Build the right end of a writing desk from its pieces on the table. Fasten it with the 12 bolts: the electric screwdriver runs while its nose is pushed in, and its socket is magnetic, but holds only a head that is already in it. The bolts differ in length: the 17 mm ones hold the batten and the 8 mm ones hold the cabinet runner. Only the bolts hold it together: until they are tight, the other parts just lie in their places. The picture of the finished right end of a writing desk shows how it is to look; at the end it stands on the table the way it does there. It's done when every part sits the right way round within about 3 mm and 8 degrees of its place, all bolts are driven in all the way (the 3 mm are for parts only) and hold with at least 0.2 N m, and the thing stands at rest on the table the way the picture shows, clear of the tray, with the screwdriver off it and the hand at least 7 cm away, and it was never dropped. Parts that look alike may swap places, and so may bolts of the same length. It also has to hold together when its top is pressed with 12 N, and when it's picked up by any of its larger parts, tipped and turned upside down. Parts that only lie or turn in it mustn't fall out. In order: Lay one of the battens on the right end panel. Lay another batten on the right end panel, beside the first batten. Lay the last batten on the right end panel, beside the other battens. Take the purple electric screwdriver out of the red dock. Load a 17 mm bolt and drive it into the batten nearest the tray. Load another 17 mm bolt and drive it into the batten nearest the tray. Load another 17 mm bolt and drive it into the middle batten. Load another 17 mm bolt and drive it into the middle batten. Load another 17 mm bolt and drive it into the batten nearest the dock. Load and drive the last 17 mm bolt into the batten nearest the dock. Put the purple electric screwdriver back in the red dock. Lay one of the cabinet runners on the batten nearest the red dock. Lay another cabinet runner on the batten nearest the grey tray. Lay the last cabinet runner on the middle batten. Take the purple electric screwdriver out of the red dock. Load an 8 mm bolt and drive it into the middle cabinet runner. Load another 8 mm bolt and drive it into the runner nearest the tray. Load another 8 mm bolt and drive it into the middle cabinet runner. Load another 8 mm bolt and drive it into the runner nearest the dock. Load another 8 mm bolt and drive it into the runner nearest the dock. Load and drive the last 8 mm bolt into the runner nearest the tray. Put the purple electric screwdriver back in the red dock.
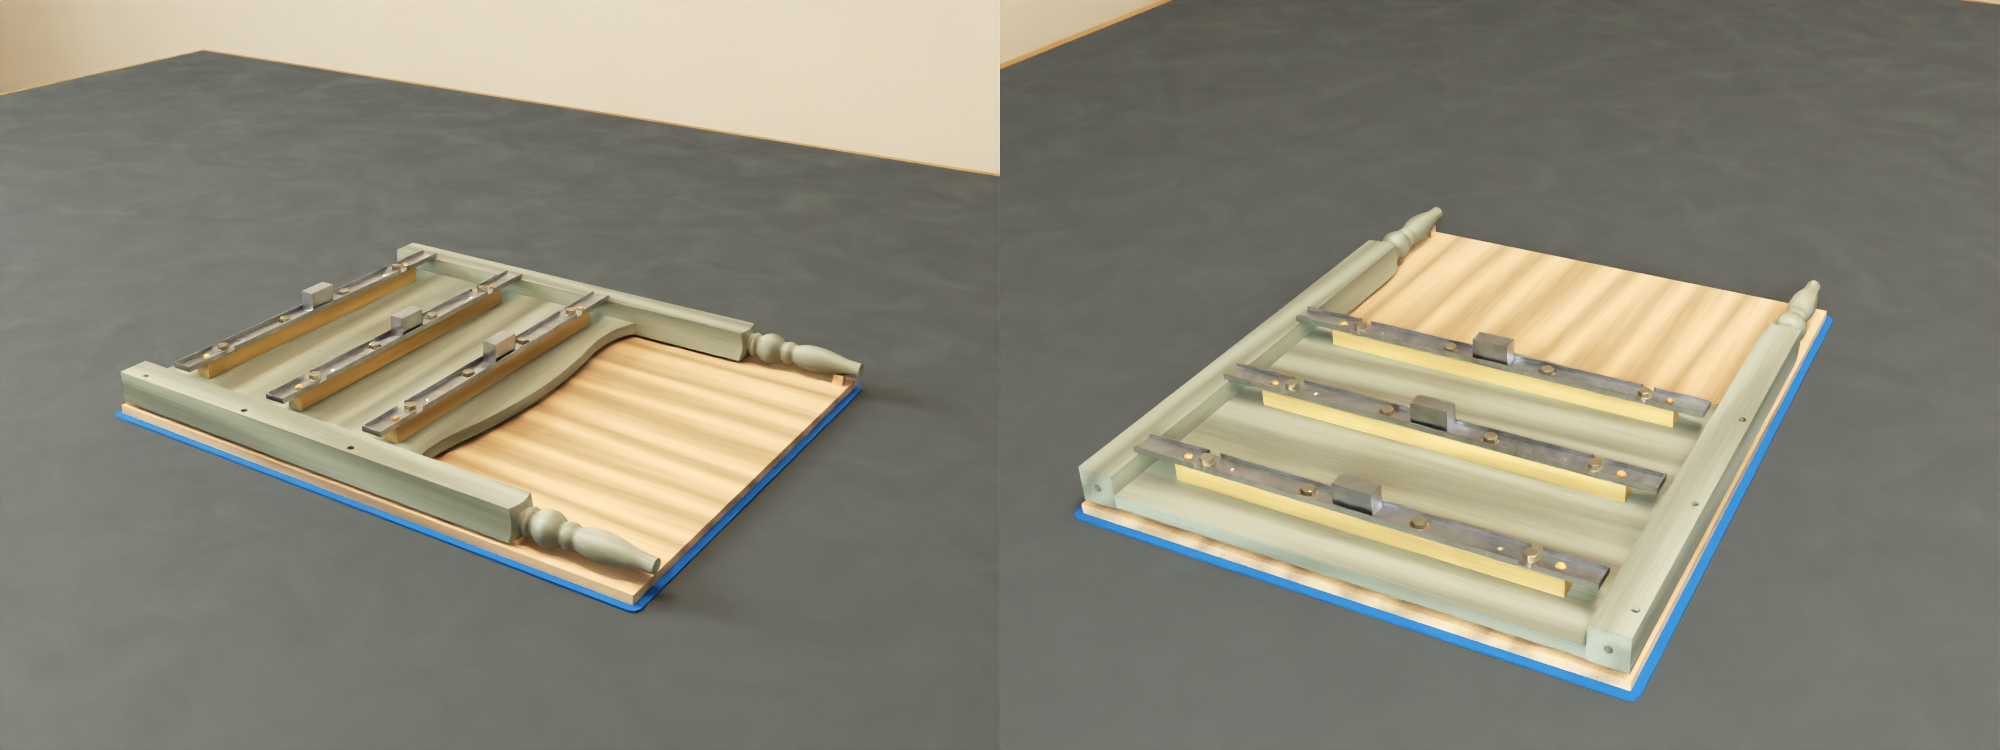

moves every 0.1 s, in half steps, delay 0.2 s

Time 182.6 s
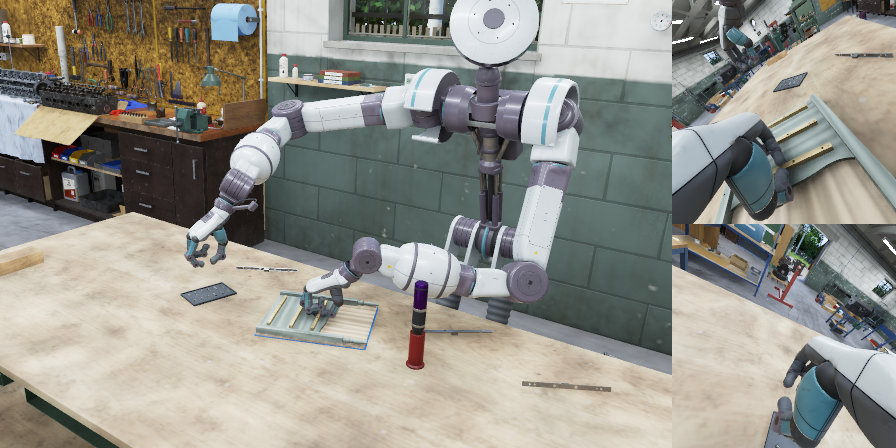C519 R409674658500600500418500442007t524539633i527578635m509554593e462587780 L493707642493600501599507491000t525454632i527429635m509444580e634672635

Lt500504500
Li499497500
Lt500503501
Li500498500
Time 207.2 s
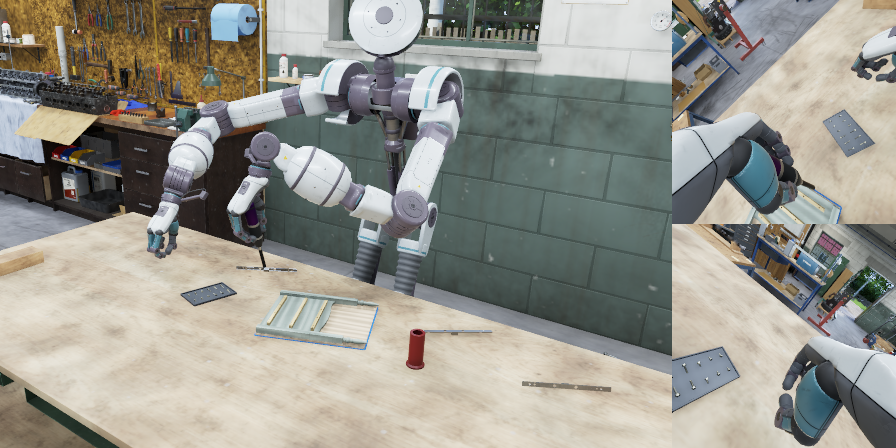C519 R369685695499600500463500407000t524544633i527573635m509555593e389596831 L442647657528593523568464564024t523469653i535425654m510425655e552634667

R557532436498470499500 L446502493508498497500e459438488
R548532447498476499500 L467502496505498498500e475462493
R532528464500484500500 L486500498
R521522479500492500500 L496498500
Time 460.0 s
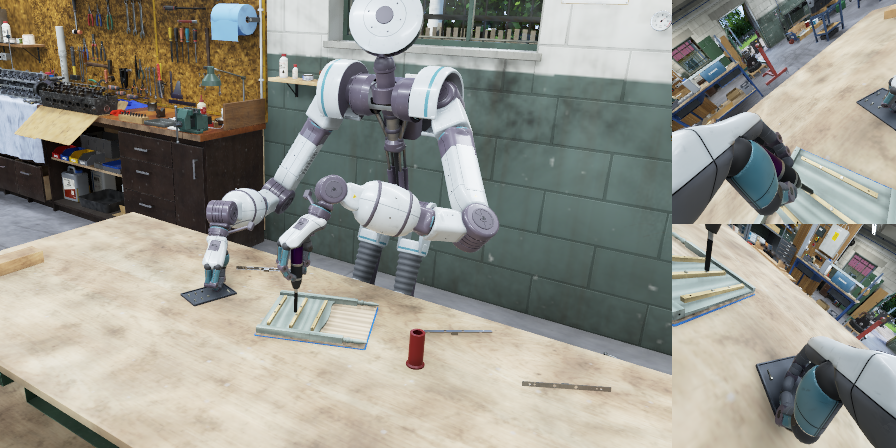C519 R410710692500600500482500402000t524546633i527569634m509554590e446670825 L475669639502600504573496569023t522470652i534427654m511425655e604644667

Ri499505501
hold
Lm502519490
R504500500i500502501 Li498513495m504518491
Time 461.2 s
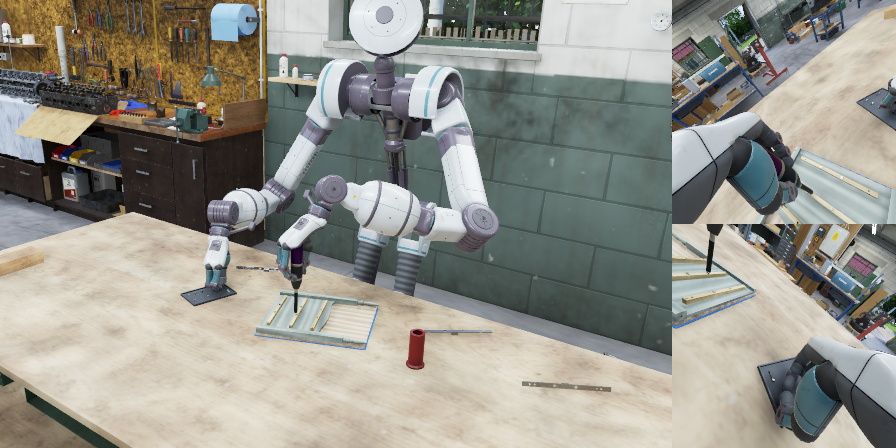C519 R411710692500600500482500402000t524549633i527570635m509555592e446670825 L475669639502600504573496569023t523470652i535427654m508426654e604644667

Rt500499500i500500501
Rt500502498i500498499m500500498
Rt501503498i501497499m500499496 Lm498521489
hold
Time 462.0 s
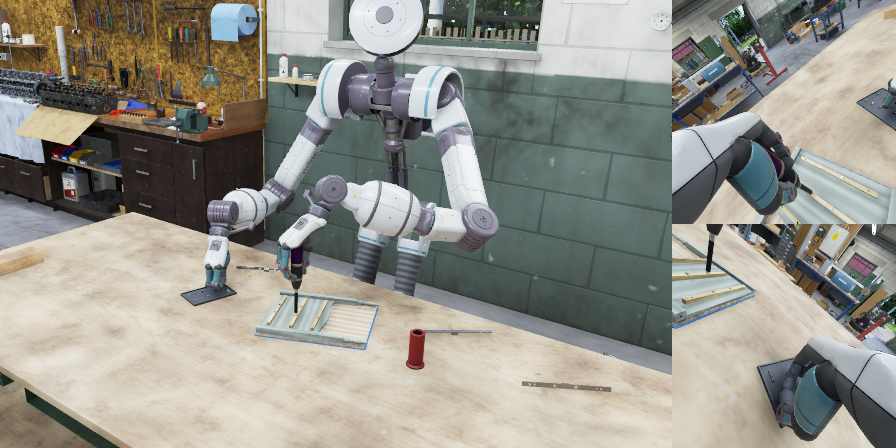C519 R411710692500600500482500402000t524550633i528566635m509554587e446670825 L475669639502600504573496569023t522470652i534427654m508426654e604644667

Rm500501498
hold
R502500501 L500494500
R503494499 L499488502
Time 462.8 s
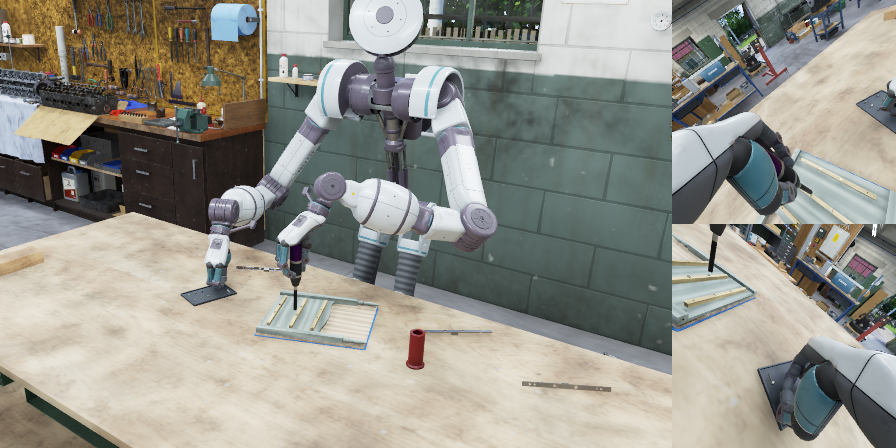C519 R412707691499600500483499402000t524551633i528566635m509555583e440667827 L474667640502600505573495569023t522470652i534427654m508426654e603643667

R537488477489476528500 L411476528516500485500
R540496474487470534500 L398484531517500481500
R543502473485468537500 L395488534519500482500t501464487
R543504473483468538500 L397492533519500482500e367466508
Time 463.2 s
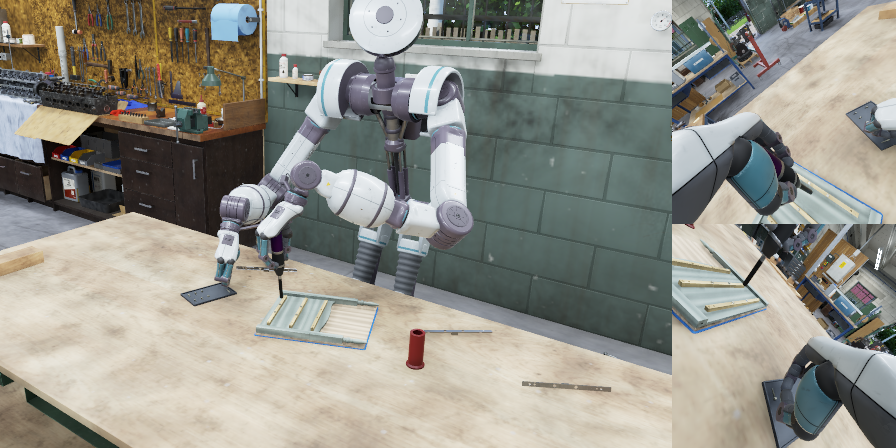C519 R419704686480597490501490400000t524551633i528566635m509555583e441667829 L456661645513598516571480567023t522470652i534427654m508426654e577640664

R545504474483468538500 L400498532517500481500e376456508
R545504474485466539500 L405504530516500485500e392442502
R543506473485466537500 L423514524512498488500
R541506472485468537500t500501500 L442520517508498493500
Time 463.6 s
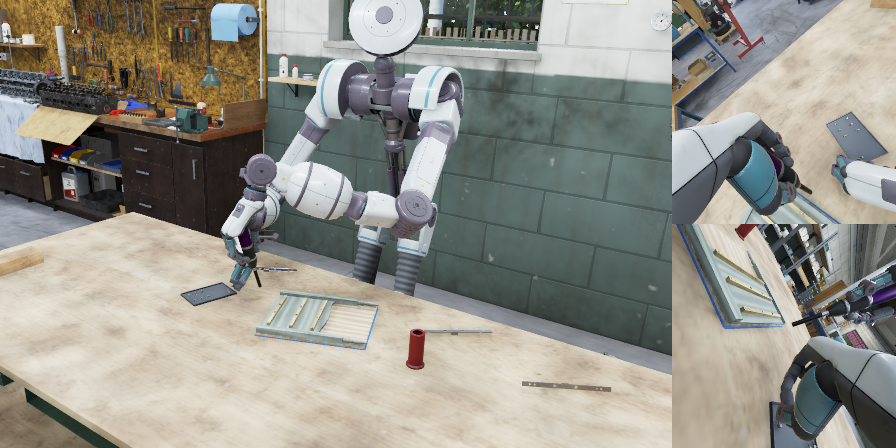C519 R427704679457586472528483406000t525551633i528566635m509555583e442667831 L435661653526592530567461563023t521470652i534427654m508425654e550630666

R540508474485468537500 L466526513503500497500
R540506474484468536500 L482518505502500501500
R535504476485470533500i500498498 L495508502
R531508481489474528500
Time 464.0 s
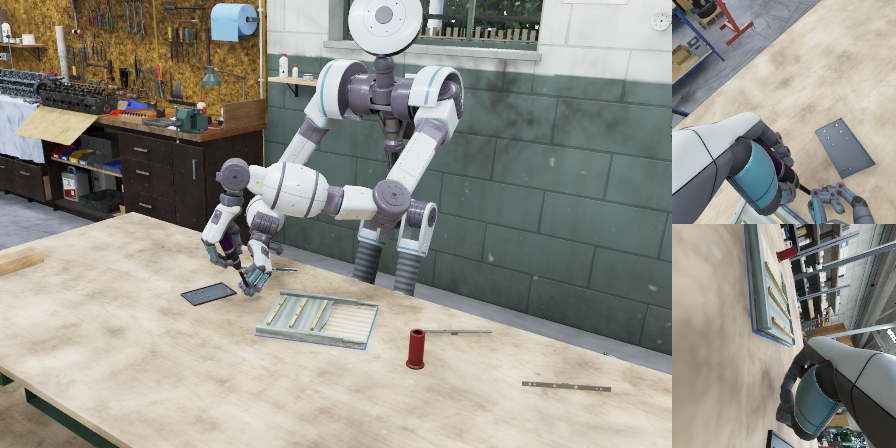C519 R435704673445568452554485417000t524551633i528566635m509555583e441667832 L426666656530589534565455561023t521470652i534427654m508425654e539627669

R519506487493482521500
R512504492494488513500t500502499i500498499
hold
hold
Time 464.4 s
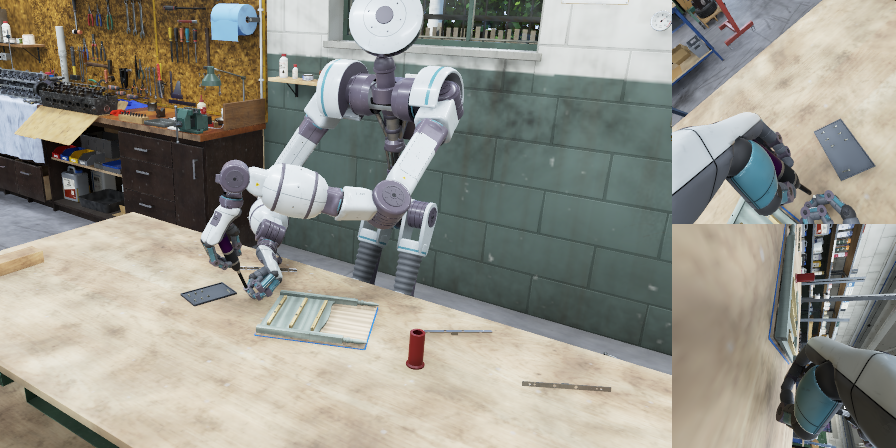C519 R439705669442556441566490426000t524551633i528566635m509555583e440666832 L426666656529589534565455561023t521470652i534427654m508425654e540628669

hold
hold
Li497513495
Lt503464488
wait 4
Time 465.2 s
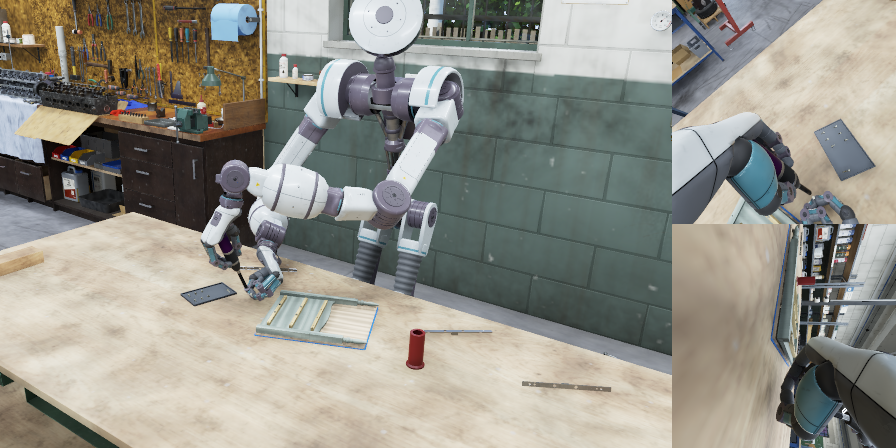C519 R440705669443555439568490427000t524551633i528566635m509555583e439665832 L426666656529589534565456561023t521470652i534427654m508425654e540628669

L500498500
L502502501
L506508505e509502495
L509516509
L512522512
L510522511
L507518508
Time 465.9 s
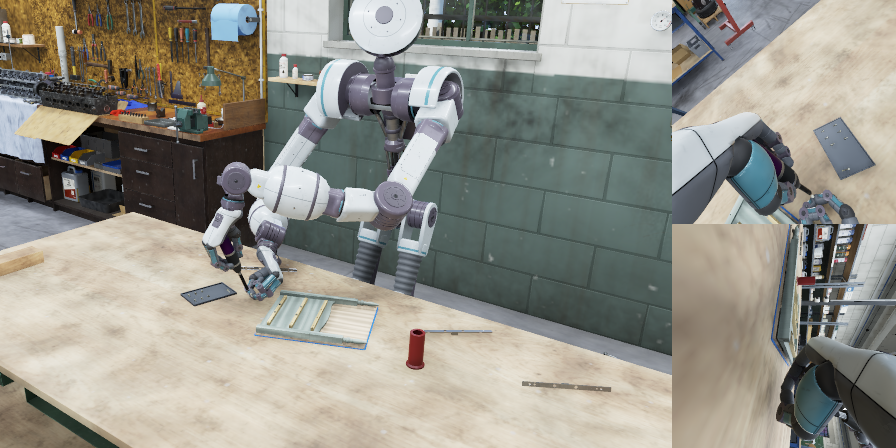C519 R440705669443555439568490427000t524551633i528566635m509555583e439665832 L428669657529590534565456561023t521470652i534427654m508425654e542630669

R500498500 L505512504
L505510504
hold
L502504501
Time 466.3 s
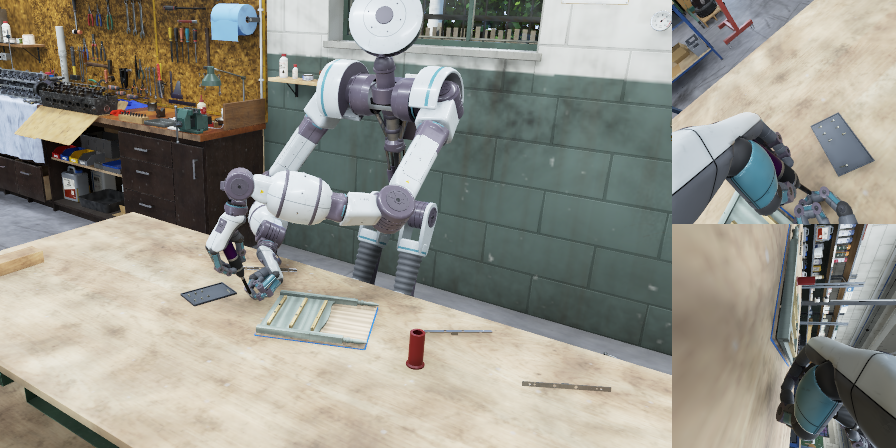C519 R440705669443555439568490427000t524551633i528566635m509555583e439665832 L429673658529589534565456561023t521470652i534427654m508425654e544632670

hold
hold
hold
Li497514495
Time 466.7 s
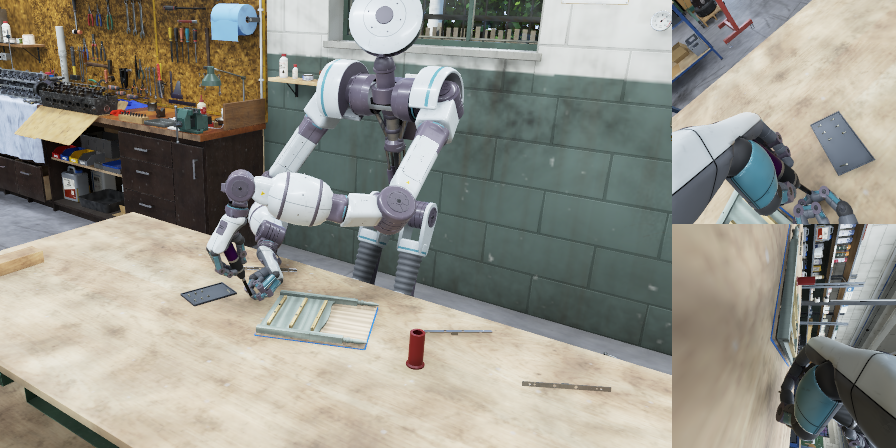C519 R440705669443555439568490427000t524551633i528566635m509555583e439665832 L430674659529589534565456561023t521470652i534427654m508425654e544632670

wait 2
Lt504464487
L500500500500502500500
L500498500505514504500
L502498501509528509500
L504498502510534511500
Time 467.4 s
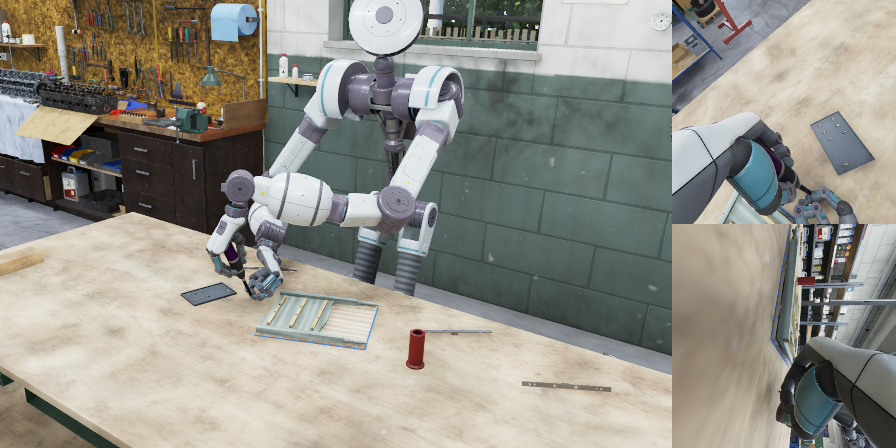C519 R440705669443555439568490427000t524551633i528566635m509555583e439665832 L429674659529589534566455560023t521470652i534427654m508425654e544632670

L503498503510534511500
L500498504510534511500
L498498505512534512500
L498500505513534510500
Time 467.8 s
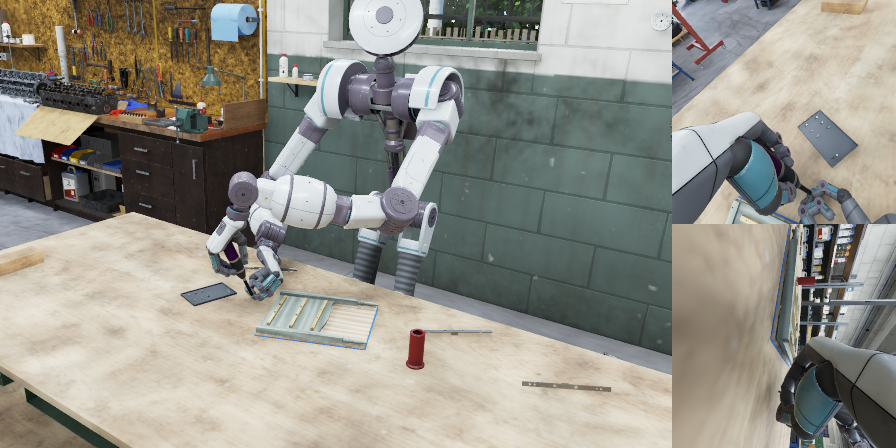C519 R440705669443555439568490427000t524551633i528566635m509555583e439665832 L430674659531589533584458535023t521470652i534427654m508425654e546633669

Rt500502500 L496500505513534510500
L495500502510534511500
L496500500510534511500
L499500497512532512500
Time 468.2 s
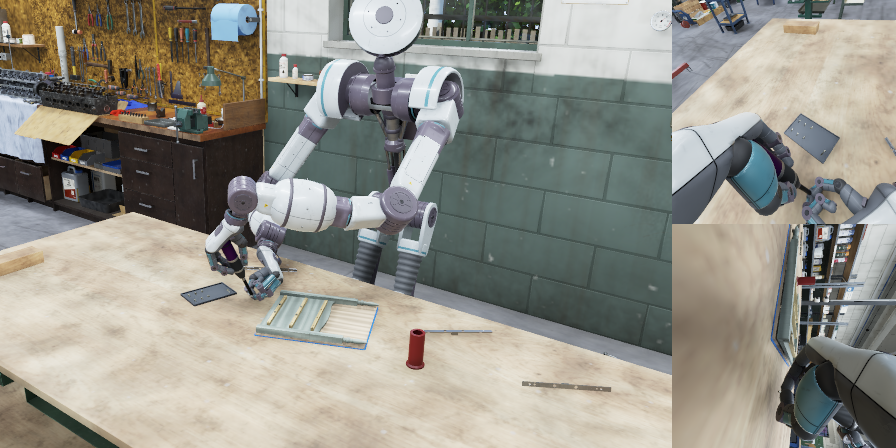C519 R440705669443555439568490427000t525551633i528566635m509555583e439665832 L429674660532589532593464509023t521470652i534427654m508425654e545632669

Rt499501499 L499498497513532510500
L503498499511534509500i496514494
L504496502508530510500
L504498502501506503500
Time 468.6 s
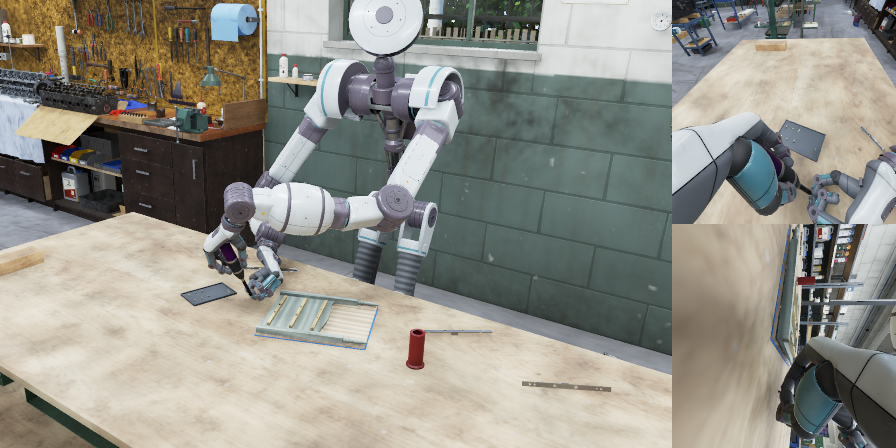C519 R440705669443555439568490427000t525551633i528566635m509555583e439665832 L429674659533589531594471483023t521470652i534427654m508425654e541630670

L501500503494480493500m500520490
R502498501 L500498500492468490500
L500498500490464489500t503464488
L502498501490464489500
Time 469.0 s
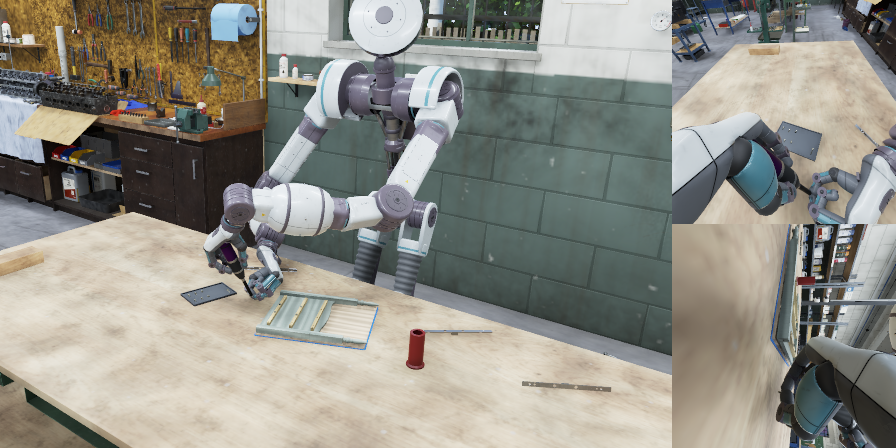C519 R440705669443555439568490427000t524550633i528566635m509555583e439665832 L429674660532589532595469490023t521470652i533427654m509425654e542631670

L503500499490464489500
L503500499490464489500
L502498501490464489500
L502498501488466488500
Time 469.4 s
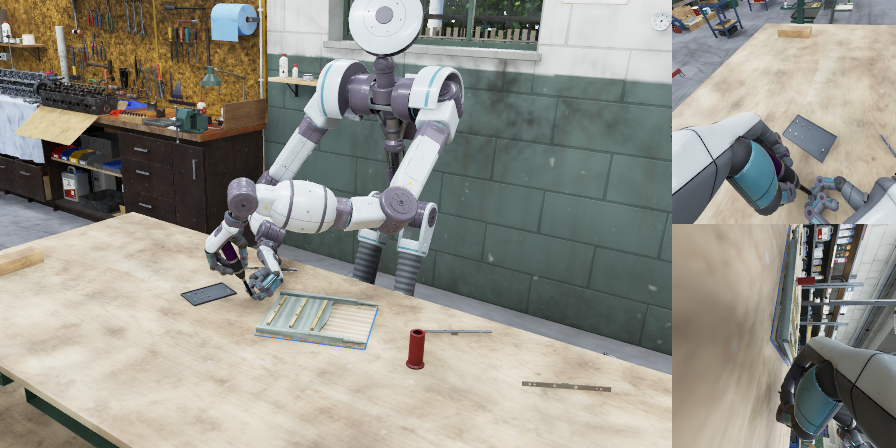C519 R440705669443555439568490427000t524550633i528566635m509555583e439665832 L429674659531589533592463514023t521470652i533427654m509425654e545632669

L502500501488466488500
L500500500490464489500
L502500501490464489500
L502498501490466489500
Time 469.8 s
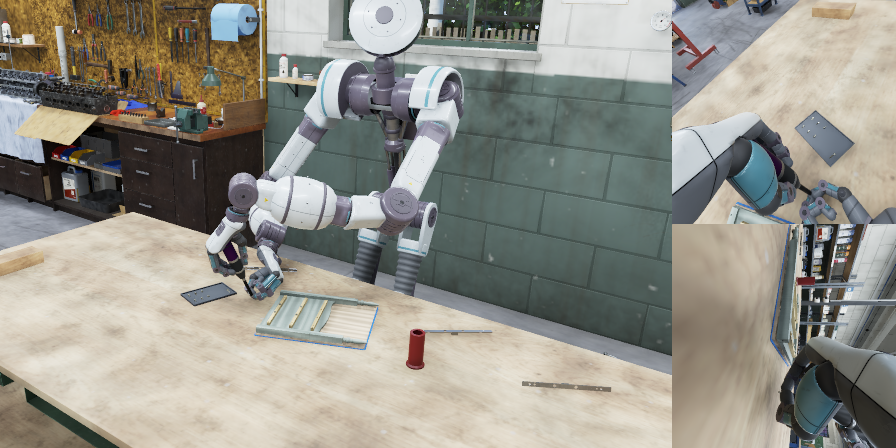C519 R440705669443555439568490427000t524550633i528566635m509555583e439665832 L430674659530589534580457542023t520470652i533427654m509425654e545633670

L501498503491470491500
L499500502498492499500
L498500504506518505500
L499500502511532509500i498514495
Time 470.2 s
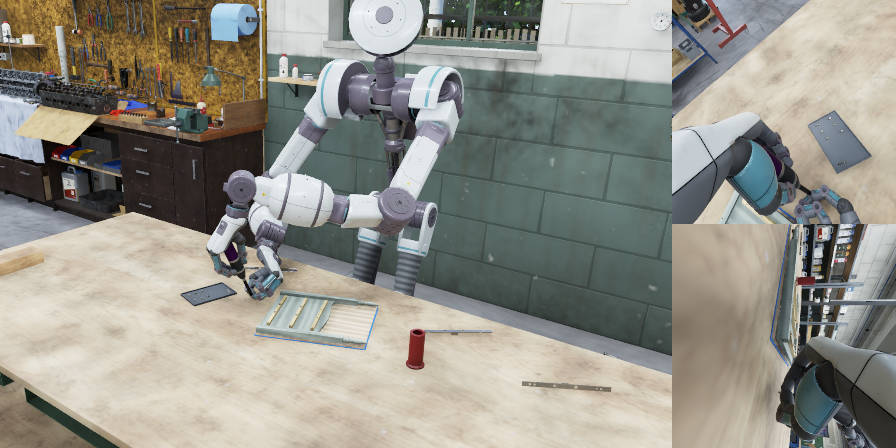C519 R440705669443555439568490427000t524550633i528566635m509555583e439665832 L430674659529590534569456557023t520470652i533427654m509425654e544633670

L499498502512534512500
L499498502512534512500
R500502500 L499500502511532509500
L499498502508520506500t504464487
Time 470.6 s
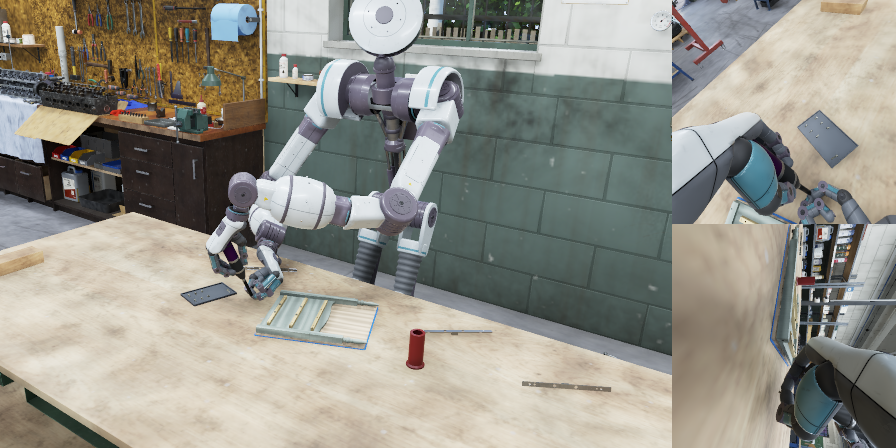C519 R440705669443555439568490427000t524550633i528566635m509555583e439665832 L430674659530589533582458538023t520470652i534427654m510425654e545633670

hold
hold
L502498501500498500500
hold
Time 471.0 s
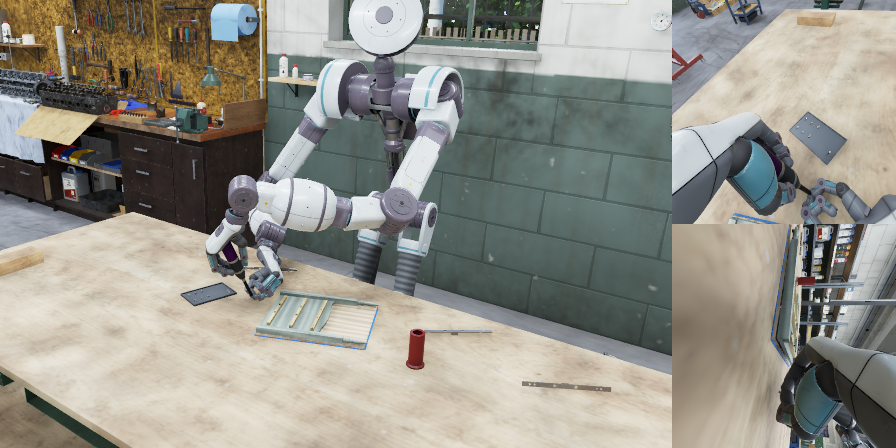C519 R440705669443555439568490427000t524550633i528566635m509555583e439665832 L429674659531589533588460526023t520470652i534427654m510425655e545633670

L500498500t505464487
Le467558568
hold
R501500503 L500502504501498498500
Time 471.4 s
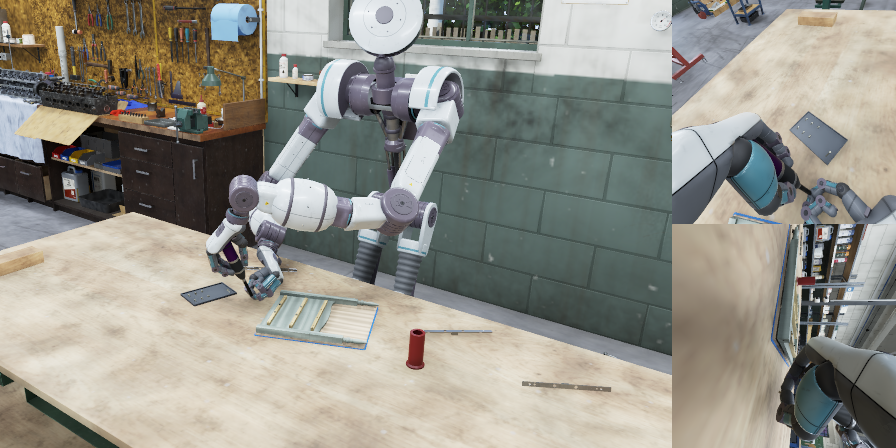C519 R440705669443555439568490427000t524550633i528566635m509555583e439665832 L429673659530590533588461527023t521470652i534427654m510425655e543638675

L499488497497492497500e501488492
L500492496496484494500i497514494e504484486
L500490496493476492500e506484483
L497482497491470491500e501482483
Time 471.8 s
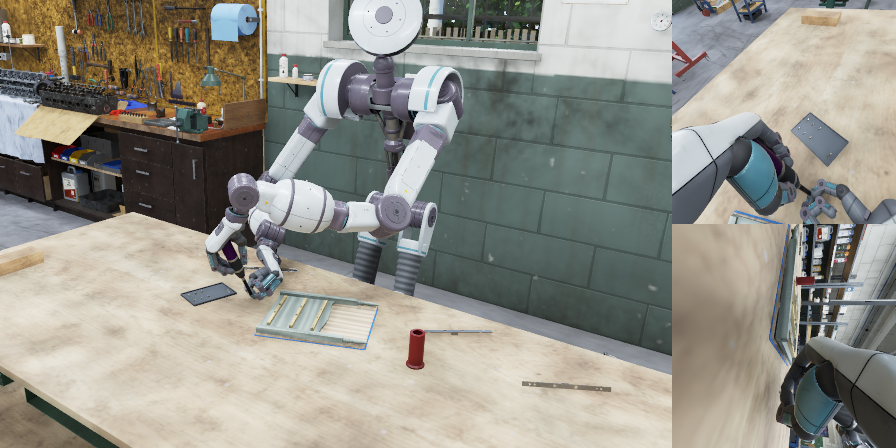C519 R440704669443555439568490427000t524550633i528566635m509555583e439665832 L429674659531589533586459531023t521470652i534427654m510425655e542640678

L495480496491468491500e497476481
L496480494492468490500e494472480
L493480490493472490500e489470482
Rt501502499 L492480490494480493500e489468482
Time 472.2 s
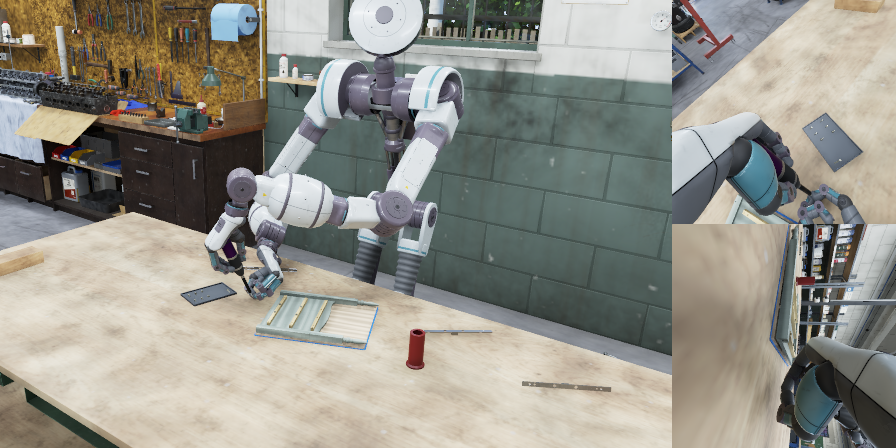C519 R440705669443555439568490427000t523550633i528566635m509555583e439665832 L429670658529589534572456553023t521470652i534427654m510425655e542635673

R498500499 L490482489497490497500e490468482
Rt501502499i500499500 L492484490498496499500
L494492493
hold
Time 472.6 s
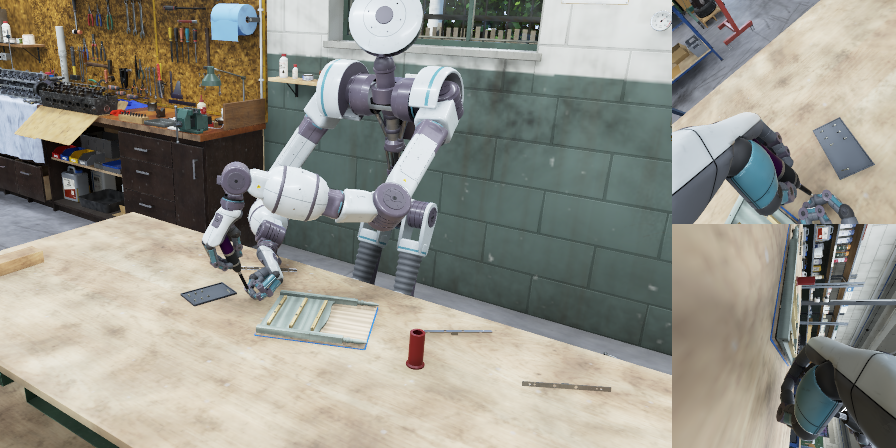C519 R440705669443555439568490427000t524551633i528565634m509555583e439665832 L427667656529589535565455561023t521470652i534427654m510425655e540629670

hold
L500496500
hold
hold
hold
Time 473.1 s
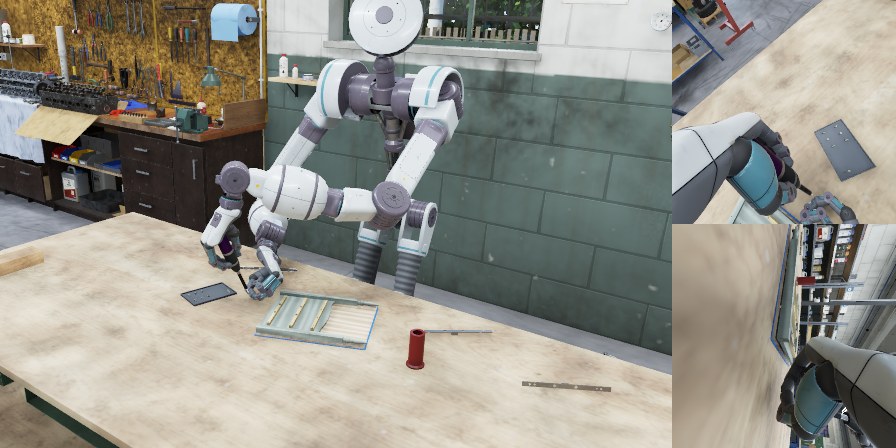C519 R440705669443555439568490427000t524551633i528565635m509555583e439665832 L426667655529589535565455561023t522470652i534427654m510425655e540629670

hold
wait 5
Lm498521489
hold
hold
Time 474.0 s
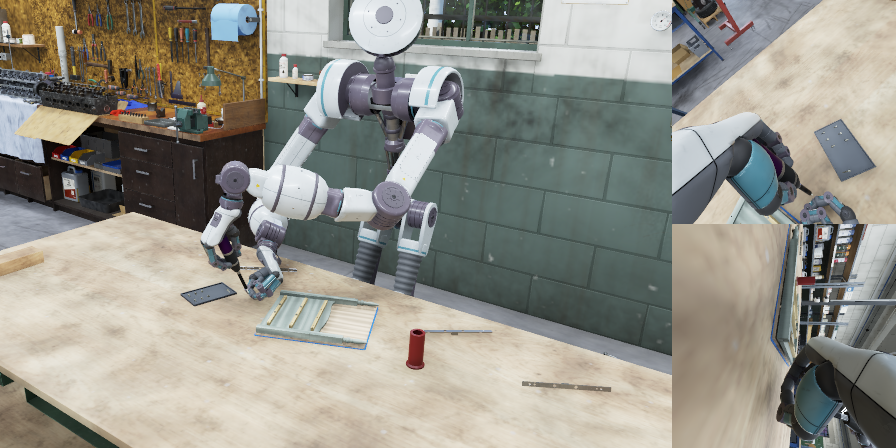C519 R440705669443555439568490427000t524551633i528565635m509555583e439665832 L426667655529589535565455561023t522470652i534427654m510425655e540629670

hold
hold
hold
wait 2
Li497514495
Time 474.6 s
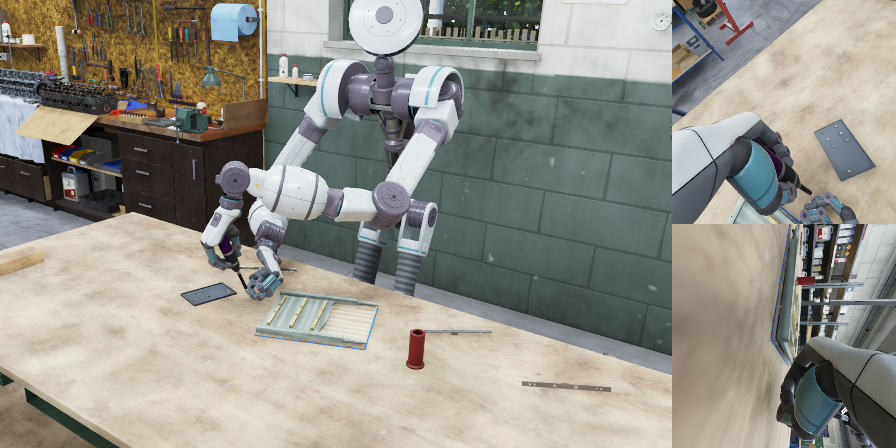C519 R440705669443555439568490427000t524551633i528565635m509555583e439665832 L426667655529589535565455561023t522470652i534427654m511425655e540629670

hold
hold
Lt504464488
hold
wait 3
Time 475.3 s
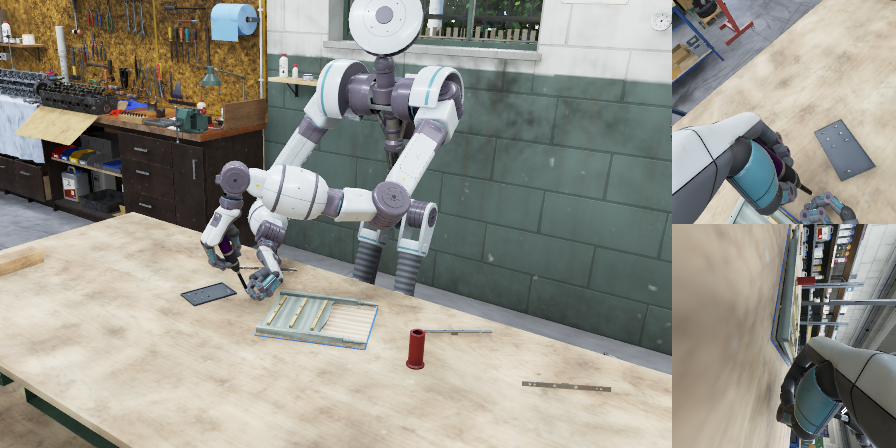C519 R440705669443555439568490427000t524551633i528565635m509555583e439665832 L426667655529589535565455561023t522470652i534427654m511425655e540629670

hold
hold
hold
hold
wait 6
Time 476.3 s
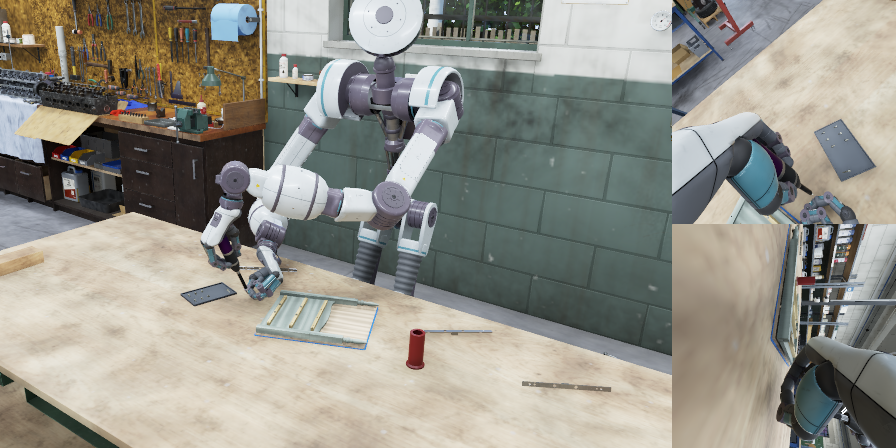C519 R440705669443555439568490427000t524551633i528565635m509555583e439665832 L426667655529589535565455561023t522470652i534427654m511425655e540629670

hold
Lm497522489
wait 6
R504498502 L502494501
R507492508t501499500i500502500m500500503 L504482500t504464488e504490491
R510486516501504498500t500495500i499506500 L512470499e514482480
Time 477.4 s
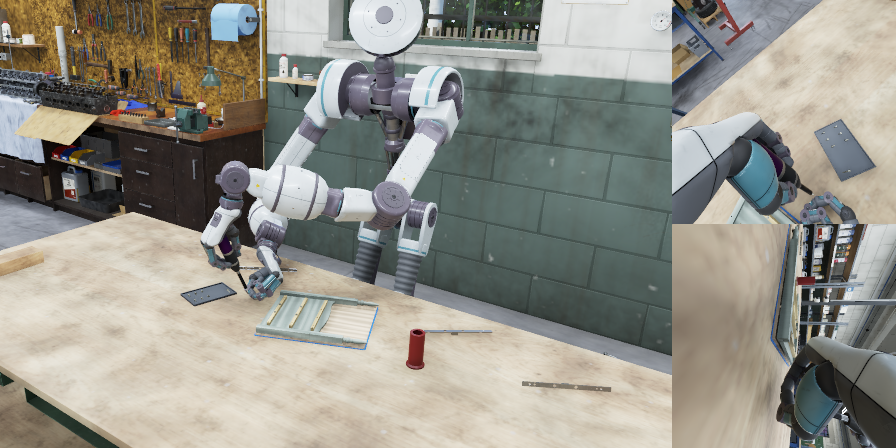C519 R440705669443555439568490427000t524551633i528565635m509555583e439665832 L426667655529589535565455561023t522470652i534427654m511425655e540629670

R510480522501510494500t500493501i499508501m500498506 L526458496497500503500e532472464
R506482525500518485500i499506501m500499505 L546458496496500505500
R494482524501528478500m500499505 L569462494492500507500e577502465
R481486522501536474500t500499500 L587472493490500508500
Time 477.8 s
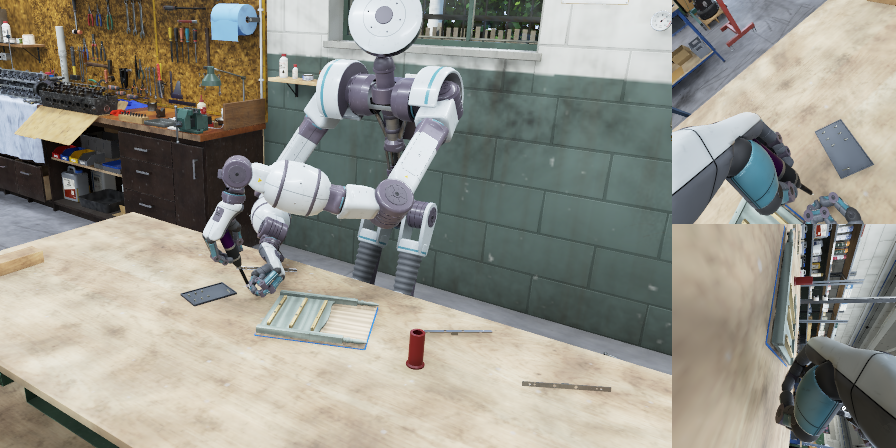C519 R441702673442557442564488424000t524546633i527571635m509554588e444668836 L430661655528590533566457562024t523470652i534427654m511425655e546625664

R472488518501542470500m500501502 L601484491488500512500
R468492516501544468500 L607492491488500512500
R466494517503544469500 L609496492486500511500
R463494518503544469500 L607496491485502513500
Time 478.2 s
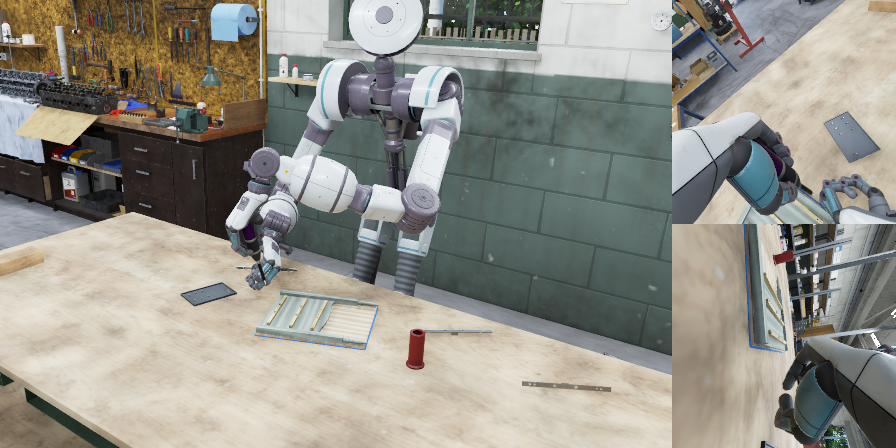C519 R437700678443570458538478410000t524544633i527573635m509554592e460676836 L448656653520595525569469565024t523470653i534427654m511425655e570630659

R461496518501544468500 L607498491485502513500e633508497
R463498518501544470500 L607504491486500511500
R464500517502544470500 L603506490488500512500e626514517
R464502517503544469500e532512453 L595512493489500510500
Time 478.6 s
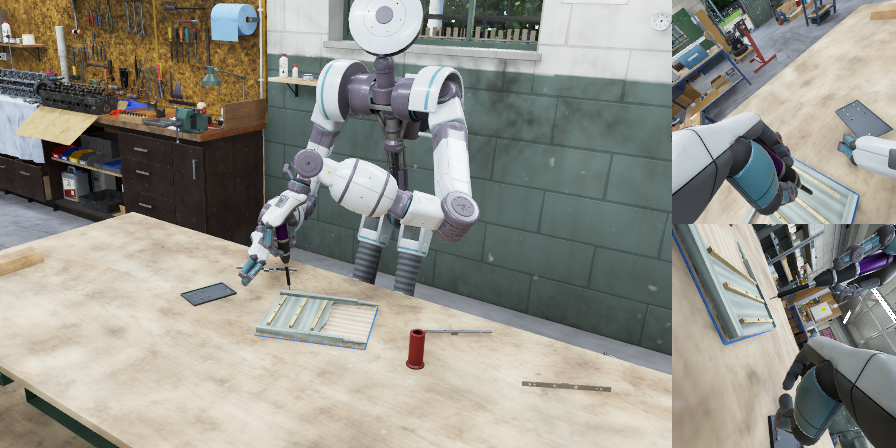C519 R430700682450583474507474404000t524544633i527573635m509554592e471680831 L468656652511598514572482567023t523470653i534427654m511425655e591633658

R461502518503544469500e507504459 L579518494490500507500
R457500518503544469500e485498465 L557520495493500506500i497513495
R459504519504544467500e483498464 L535522496
R459502517503544469500e473494468 L519516497
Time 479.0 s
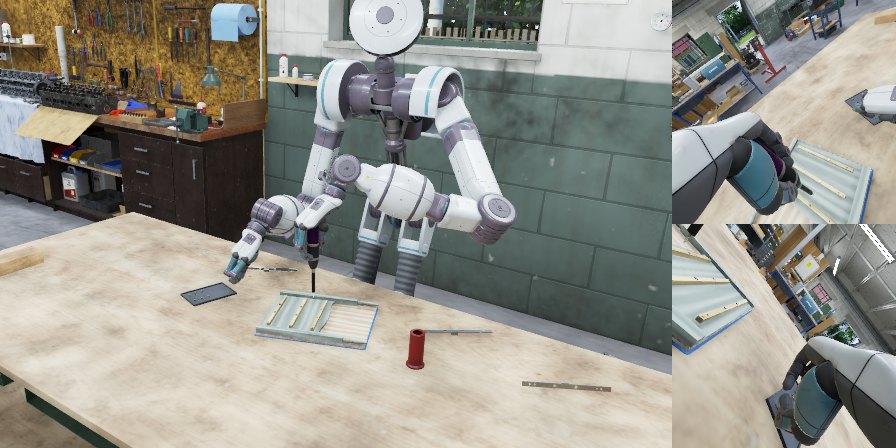C519 R422700687468594490467479408000t524544633i527573635m509554592e477683821 L489659650503600504572495569023t523470653i534427654m511425655e620634664

R461502518503542469500e473492472 L505506498m496522488
R463508518502538472500e467490481
R468514516502530477500e470492489
R475516513501522483500 Lt503464487m499521489
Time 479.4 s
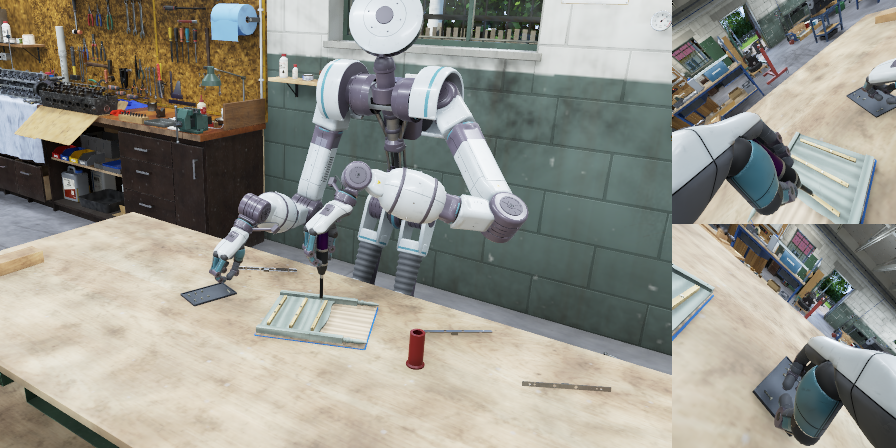C519 R415701691489599499437492423000t524544633i527573635m509554592e472681816 L493663649502600504573496569023t523470653i534427654m510425654e624634665

R485518509501512492500 Lm499521489
R494516504502504496500
R497508501500502500500
hold
